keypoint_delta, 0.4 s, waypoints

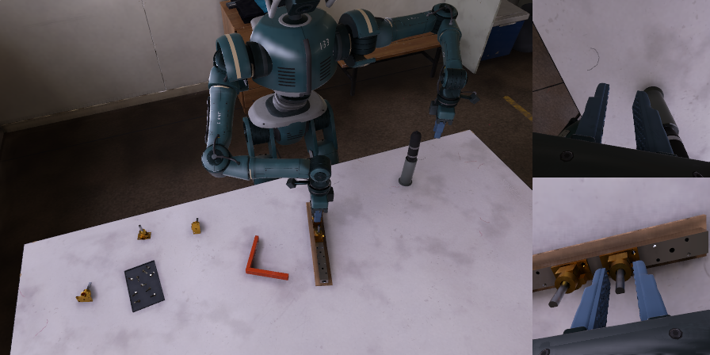R 109 1059 842, -1 100 -1, -1 1 100, 25. L 538 949 1099, 0 100 -1, -23 -1 -97, 25. Base. Camera 1123, -4 72 69, 100 5 0

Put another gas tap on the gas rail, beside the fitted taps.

R500491500500500495500501504 L500500500 B500500500
